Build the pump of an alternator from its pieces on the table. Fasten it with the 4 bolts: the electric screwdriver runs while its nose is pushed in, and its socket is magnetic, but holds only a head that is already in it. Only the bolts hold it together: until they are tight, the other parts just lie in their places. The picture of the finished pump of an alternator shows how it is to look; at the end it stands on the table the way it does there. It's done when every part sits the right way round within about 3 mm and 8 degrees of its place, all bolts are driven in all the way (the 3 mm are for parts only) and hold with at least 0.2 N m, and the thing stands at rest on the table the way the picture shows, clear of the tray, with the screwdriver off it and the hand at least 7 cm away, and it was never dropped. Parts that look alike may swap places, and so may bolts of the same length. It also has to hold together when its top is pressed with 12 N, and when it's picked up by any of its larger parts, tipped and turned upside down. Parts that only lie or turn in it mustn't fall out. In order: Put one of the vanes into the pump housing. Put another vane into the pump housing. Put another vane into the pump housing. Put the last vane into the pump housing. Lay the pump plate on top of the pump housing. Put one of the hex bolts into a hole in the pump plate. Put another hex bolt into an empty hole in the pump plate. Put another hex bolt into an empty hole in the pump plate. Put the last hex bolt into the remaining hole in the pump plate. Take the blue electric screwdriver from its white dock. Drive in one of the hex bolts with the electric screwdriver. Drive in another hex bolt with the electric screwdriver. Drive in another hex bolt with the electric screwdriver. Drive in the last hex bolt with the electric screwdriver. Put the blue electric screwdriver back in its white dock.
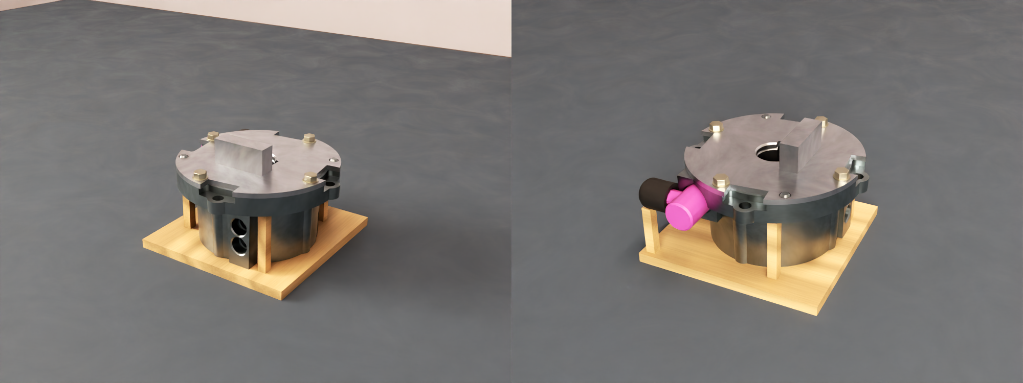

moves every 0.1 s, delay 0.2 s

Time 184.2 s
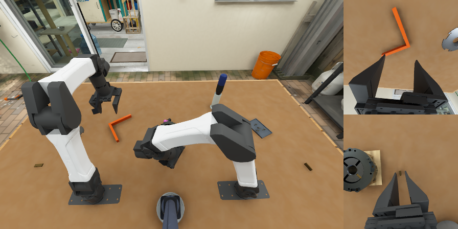C549 R512649330535590527577489437021 L421631366499600508400499502075

R499497498470502520500
R498497498471502522500
R497496498473502524500
R497495499475503525500
R497495499476504526500
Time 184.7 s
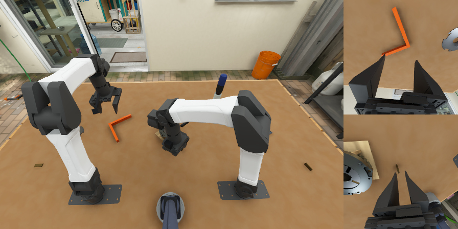C549 R513649330507597479580482442021 L421631366499600508400499502075

R497497500478506527500
R497497501481507526500
R496497502485507524500
R496498502490506519500
R497500501494504512500
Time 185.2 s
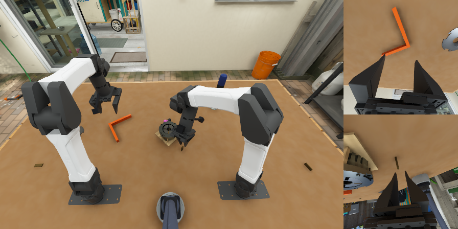C549 R512648330468579447581493442021 L421631366499600508400499502075

R498501501497502507500
R498501501
hold
hold
hold
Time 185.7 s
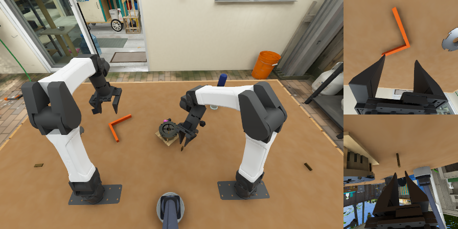C549 R512648330456569443579500439021 L421631366499600508400499502075

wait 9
R499501500
R498503500500501501500
R498505500499501501497
R499508501499501501507
R500510501499501500504
R500510500
